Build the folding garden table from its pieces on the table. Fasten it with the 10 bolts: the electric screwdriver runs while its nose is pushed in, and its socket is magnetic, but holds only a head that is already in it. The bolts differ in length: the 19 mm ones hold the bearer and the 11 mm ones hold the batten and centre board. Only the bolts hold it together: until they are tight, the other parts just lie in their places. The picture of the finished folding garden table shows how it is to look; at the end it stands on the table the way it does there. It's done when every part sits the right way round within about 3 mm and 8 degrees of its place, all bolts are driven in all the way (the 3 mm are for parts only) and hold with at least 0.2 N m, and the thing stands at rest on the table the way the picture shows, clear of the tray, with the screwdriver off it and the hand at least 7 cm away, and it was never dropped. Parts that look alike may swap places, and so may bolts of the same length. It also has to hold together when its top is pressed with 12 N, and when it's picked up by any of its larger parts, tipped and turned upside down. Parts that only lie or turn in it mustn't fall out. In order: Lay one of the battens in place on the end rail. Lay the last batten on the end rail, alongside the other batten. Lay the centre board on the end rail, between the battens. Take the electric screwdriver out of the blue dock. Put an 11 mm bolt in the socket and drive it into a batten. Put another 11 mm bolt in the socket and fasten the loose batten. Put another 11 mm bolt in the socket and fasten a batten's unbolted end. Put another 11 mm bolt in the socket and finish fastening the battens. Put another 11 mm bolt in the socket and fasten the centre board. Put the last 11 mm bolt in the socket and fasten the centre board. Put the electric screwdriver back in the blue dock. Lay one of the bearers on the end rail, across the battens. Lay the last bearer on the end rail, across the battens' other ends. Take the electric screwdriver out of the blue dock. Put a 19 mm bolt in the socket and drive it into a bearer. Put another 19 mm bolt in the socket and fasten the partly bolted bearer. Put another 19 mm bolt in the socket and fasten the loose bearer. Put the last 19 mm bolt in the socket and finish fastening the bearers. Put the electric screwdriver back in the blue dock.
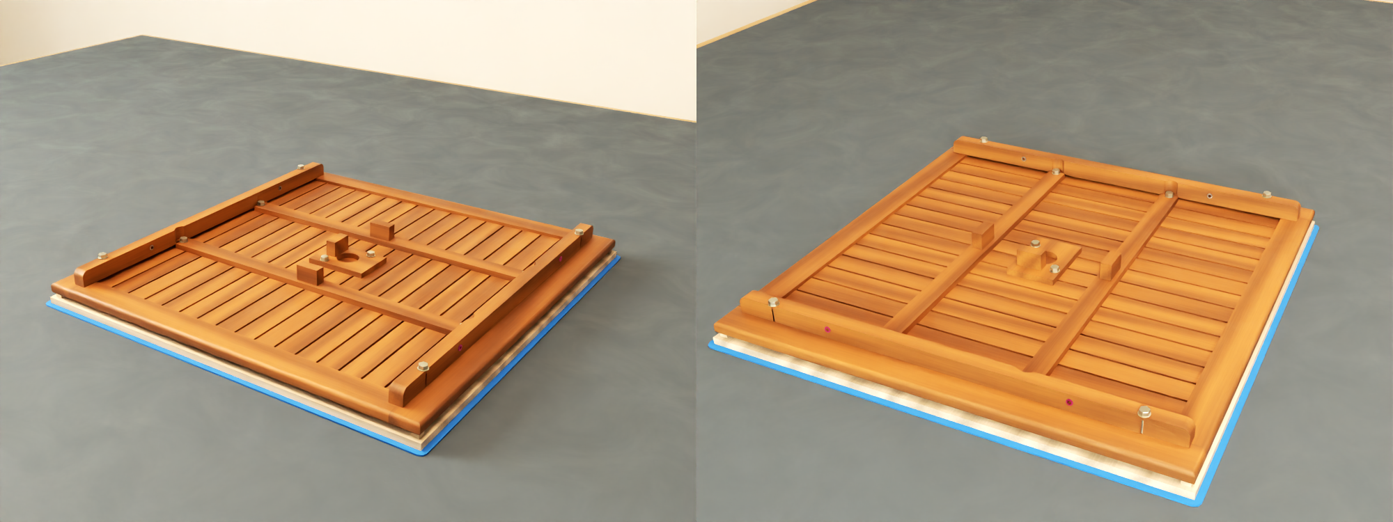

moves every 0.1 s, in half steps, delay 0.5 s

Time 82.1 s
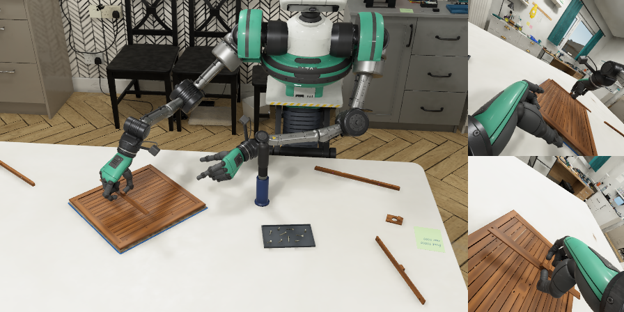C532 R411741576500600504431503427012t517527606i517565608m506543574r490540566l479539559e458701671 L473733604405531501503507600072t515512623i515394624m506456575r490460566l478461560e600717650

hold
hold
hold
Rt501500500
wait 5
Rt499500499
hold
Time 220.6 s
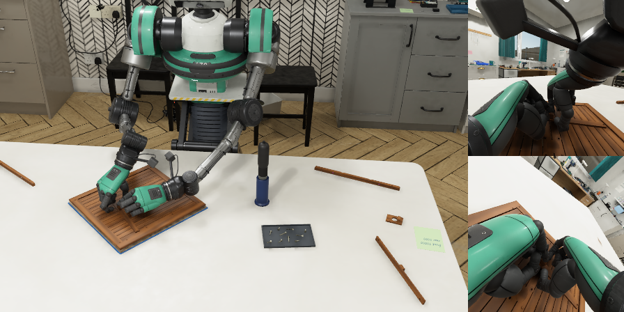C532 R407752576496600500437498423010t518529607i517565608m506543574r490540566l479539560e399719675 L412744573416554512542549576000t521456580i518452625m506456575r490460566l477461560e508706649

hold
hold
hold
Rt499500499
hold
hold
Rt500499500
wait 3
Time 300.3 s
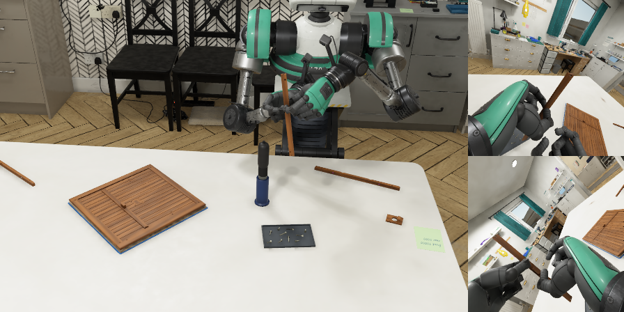C532 R533666572506501400400500494011t517528606i518565608m507543574r490540566l479539559e504719661 L532659563419557516519499598000t519463606i519448608m507455563r490457556l478458551e630684621

L499500502500500500500
hold
hold
hold
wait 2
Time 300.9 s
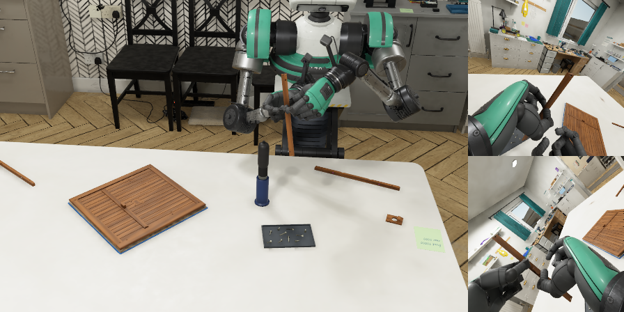C532 R533666572506501400400500494011t517528606i518565608m507543574r490540566l479539559e504719661 L532659563419556518520498598000t519463606i519448608m507455563r490457556l478458551e630684621

L500498500
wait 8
Lt500492496
hold
hold
hold
hold
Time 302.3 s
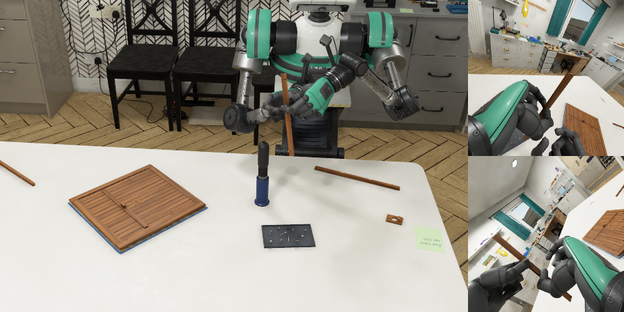C532 R533666572506501400400500494011t517528606i518565608m507543574r490540566l479539559e504719661 L532659563419557517520499598000t519463606i519448608m507455563r490457556l478458551e630684621

hold
R500500500501502498500
R503498499501504498500
R504496500500508496500
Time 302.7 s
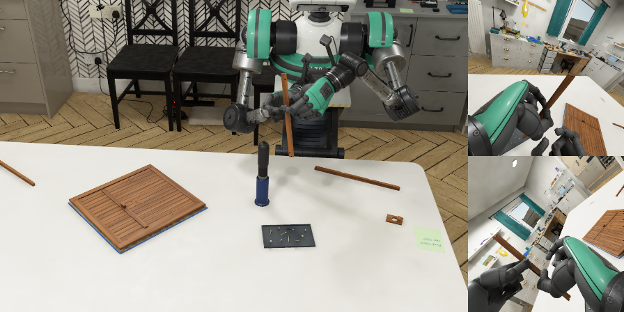C532 R533666572506501400400500494011t517528606i518565608m507543574r490540566l479539559e504719661 L532659563419557517520499598000t519463606i519448608m507455563r490457556l478458551e630684621

R509496501503514492500
R513496501504520486500
R517496499505522484500e553482470
R517496499504520486500
R512496500504516491500
R507498500503510495500
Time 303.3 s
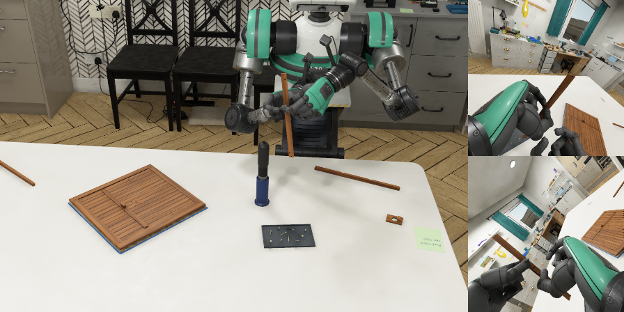C532 R533666572504502400400501496011t517528606i518565608m507543574r490540566l479539559e506718660 L532659563419557517520499598000t519463606i519448608m507455563r490457556l478458551e630684621

Li502508494
hold
hold
hold
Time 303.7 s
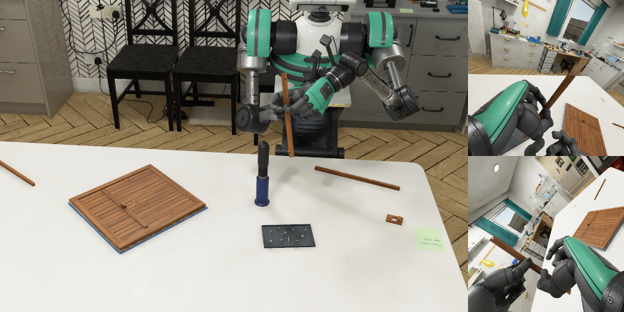C532 R535665571491505401401510510011t517528606i518565608m507543574r490540566l479539559e516715655 L532659563419557517520499598000t519463606i519448608m507455563r490457556l478458551e630684621

hold
hold
hold
hold
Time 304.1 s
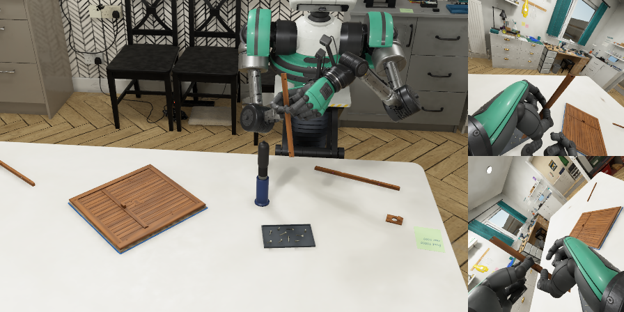C532 R536665571485507401402513516011t517528606i518565608m507543574r490540566l479539559e519714654 L532659563419557517520499598000t519463606i519448608m507455563r490457556l478458551e630684621

hold
hold
Lt500492496
hold
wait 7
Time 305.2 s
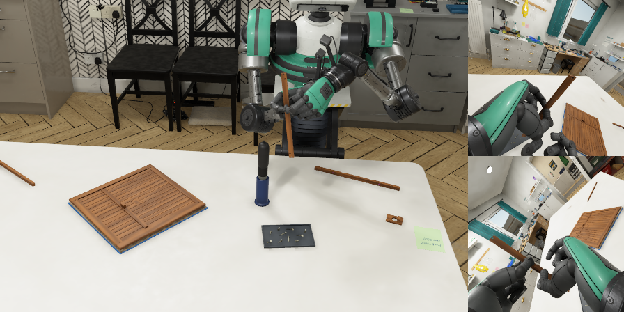C532 R536665571485507401402513516011t517528606i518565608m507543574r490540566l479539559e519714654 L532659563419557517520499598000t519462606i519448608m507455563r490457556l478458551e630684621

hold
hold
Li502509494
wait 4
R501500498498502499500
R500502493
R498502484497504498500
R497504475496504500500e494488484
R496504469496504500500
R495504471
R495500478
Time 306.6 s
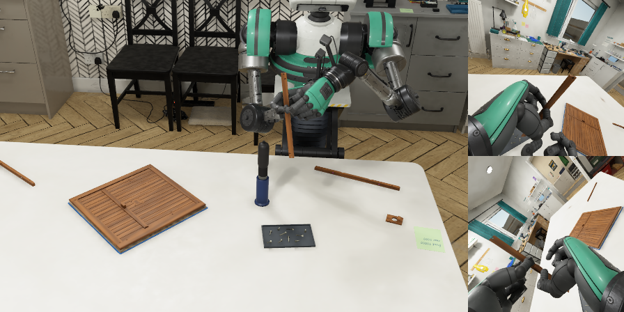C532 R536665571485507401402513516011t517528606i518565608m507543574r490540566l479539559e519714653 L532659563419557517520499598000t519463606i519448608m507455563r490457556l478458551e630684621

R498498484
R499498490 Lt500493497
hold
hold
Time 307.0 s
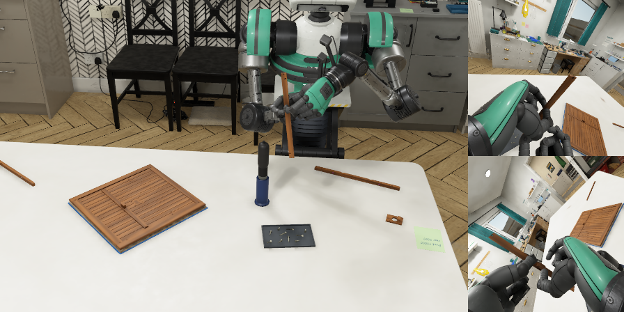C532 R536666567482504402403514518011t517528606i518565608m507543574r490540566l479539559e519712651 L532659563419557517520499598000t519463606i519448608m507455563r490457556l478458551e630684621

Rt500502500i500498500
Rt500505500i500495500
hold
Ri500495500
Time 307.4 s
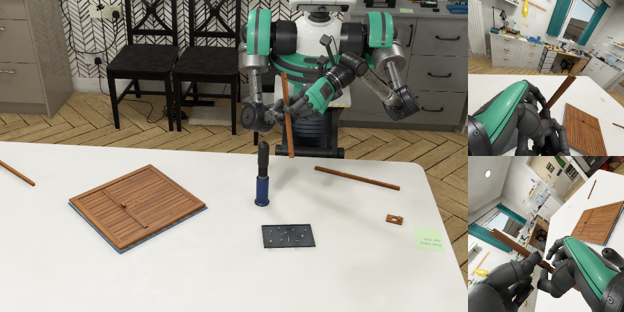C532 R535666563482504402403514519011t517528606i518565608m507543574r490540566l479539559e519711650 L532659563419557517520499598000t519463606i519448608m507455563r490457556l478458551e630684621

Rt500502500i500495500
Rt500502500i500495500
Rt501502500i501495500
Rt500503500i501494500
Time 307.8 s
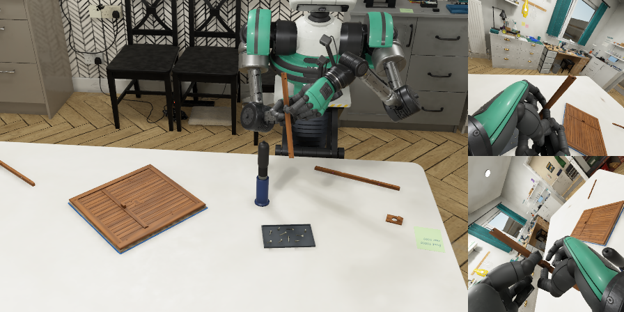C532 R535666563482504402403515518006t517531606i518562608m507543574r490540566l479539559e519711650 L532659563419557517520499598000t518463606i519448608m507455563r490457556l478458551e630684621

Rt500499499i500499499
Rt500501498i500497497m500500499r500500499l500500499
Rt501504497i501495496m500500497r500500497l501500497
Rt501505498 Lt500492496
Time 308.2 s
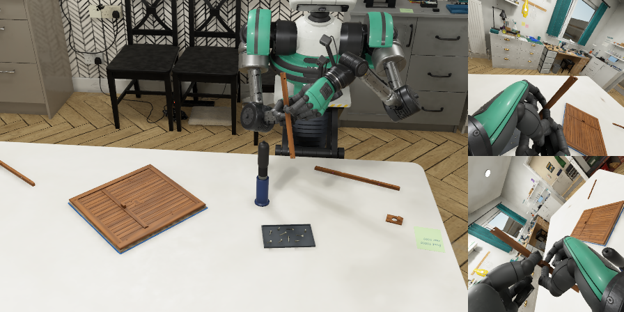C532 R535666563482504402403515518001t517534607i518557608m507543574r490540566l479539559e519711650 L532659563419557517520499598000t518463606i519448608m507455563r490457556l478458551e630684621

Rt500505498i501495497m500500497r500500497l501501497
Rt500505498m500500497r500500497l501500497
Ri501494497m500500497l500500498
Rm500500497r500500497l500500498
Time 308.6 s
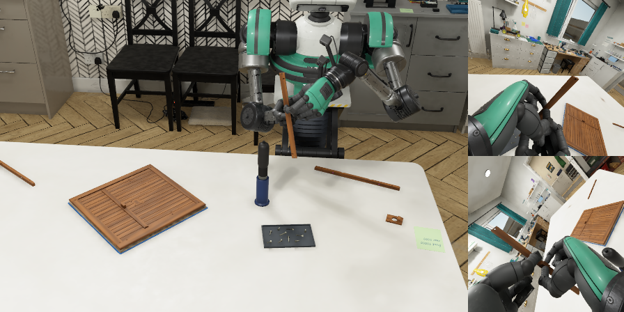C532 R535666563482504402403515518000t518534606i519555608m507544574r490540565l479539559e519711650 L532659563419557517520499598000t518463606i519448608m507455563r490457556l478458551e630684621

Rm500500497l500500498 Lt500493497i502507495
Rm500500497r500501497l500501498 L500500500t500497499i501503498
Rt500505498m500500497 L503500499t500501500i499500500
Rm500500497r500501498l500501499 Lt500501500i498499500
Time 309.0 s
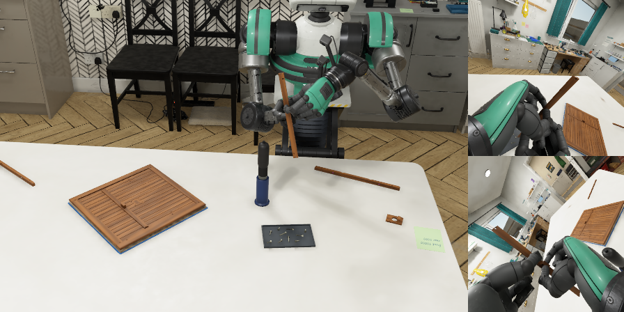C532 R535666563482504402403514519000t518535606i519555608m507544570r490540561l480539555e519711650 L532659563419557517520499598000t518463606i519448608m507455563r490457556l478458551e630684621

Rm500501498r500501498l500501499 Lt500502500i499498500
L503500499t500502500i499497500
Rm500501499r500501499l500501499 L507500500t500505501i499495500m500500501
Rr499502499 L518498498t500507501i499491500m500501505r500501502l500501501e518498502
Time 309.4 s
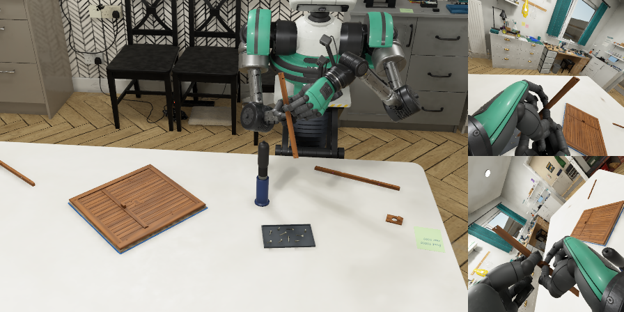C532 R535666563482504402403514519000t518535606i519554608m507544566r490541558l479540552e519711650 L532659563419557517520499598000t518463606i521448607m507455563r490457556l478458551e630684621

L531498496t500505500m500501506r500502506l501502505
L546496492t499500499m500500506r500501504l500502504
L554500490m500500506r500501507l501502504
L550498489m500500505l500501505
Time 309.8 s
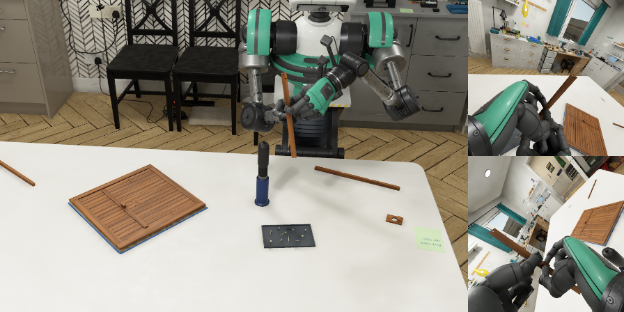C532 R535666563482504402403515518000t517535606i519554608m507545563r490542556l479541551e519711650 L532659563419557517520499598000t518465606i519446608m507455563r490457556l478458551e630684621

L535500494r500501505l500500504
L516498498r500500502
hold
L500498500
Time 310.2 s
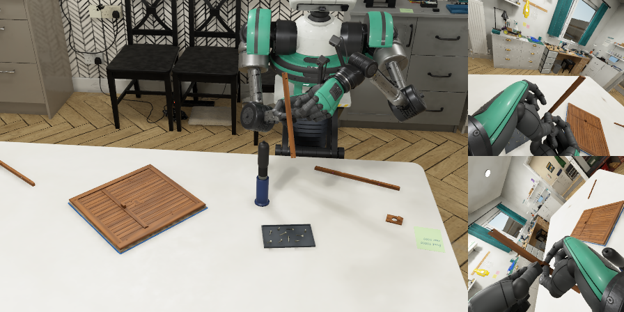C532 R535666563482504402403515518000t517535606i519554608m507545563r490543556l479542551e519711650 L539659561419557517520499598008t518470607i518437608m507456570r490459560l479460555e634684621

hold
hold
hold
Lm500500501
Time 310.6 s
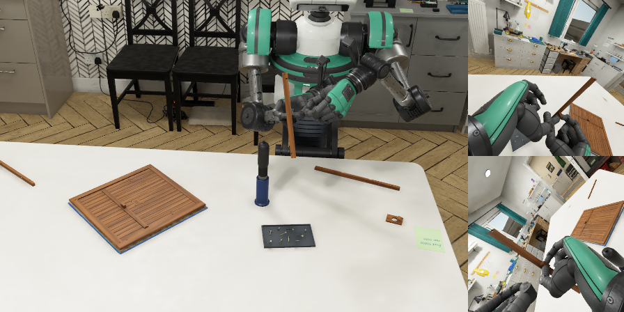C532 R535666563482504402403514518000t517535606i519554608m507545563r490543556l478542551e519711650 L545659560419556517520499598007t517469606i518437608m507456573r490460566l479461559e639685622

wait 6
R496498502
R485492505504498500500
R470482509511494505500 L499500502498500499500
R450468515519490508500e462498497 L492500505494502494500
R432460520527486510500 L483500508489506491500
R422460521531484511500 L472500513482510484500
R419468522533482512500 L465500518478514479500
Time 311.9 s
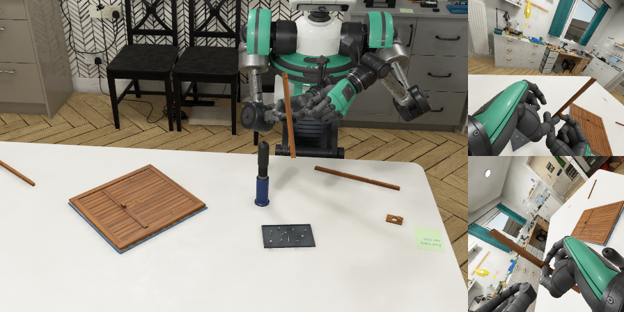C532 R535666563482504402403515518000t517535606i519554608m507545563r490543556l478542551e519711650 L545659560419557517520499598007t517469606i518437608m507456574r490460566l479461559e639685622

R419482522531482511500e446494503 L460498522473514475500
R418496523531482511500 L460500522473514475500
R419508522533484512500 L461500523473514475500
R422514521533484512500 L460500524473516475500
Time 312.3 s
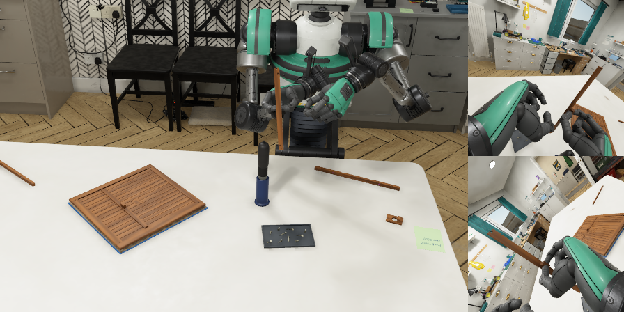C532 R526661565488515402401508514000t517535606i519554608m507545563r489543556l478542551e513711650 L544659561422560516521502598007t517469606i518437608m507456574r490460566l479461559e638684622

R423520519533482512500e447498523 L458504528472518477500
R421526518531482511500t501504499 L460510529474518478500
R420532520531482511500 L459514531474520481500
R422538521533484512500 L459518531473522483500
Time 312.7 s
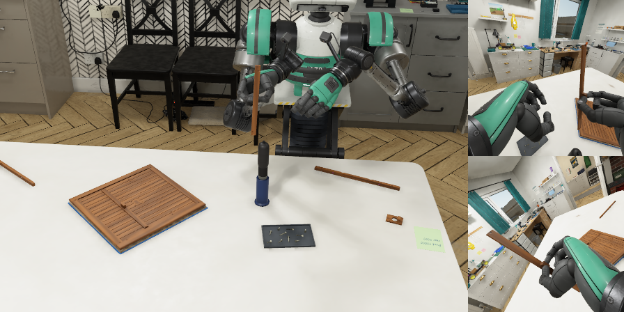C532 R510658570498536407400499502000t517535606i519554608m507545563r489543556l478542551e502710651 L537660564434574512532514594007t517469606i518437608m507456574r490460566l479461559e634680620

R423544519533484512500t501505498 L457520534472522484500
R424550518533484512500e452502541 L455526540474522485500
R423558517531482511500 L453540546473524490500
R421564515531482511500 L453554551473526494500
